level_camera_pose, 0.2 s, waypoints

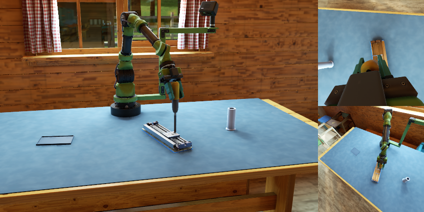R 76 367 1437, 27 85 -45, -87 1 -50, 39. Camera 570, 0 28 96, 100 0 0
R519592609527585455413501450039

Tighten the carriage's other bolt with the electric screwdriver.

R519591609526585455413501450029
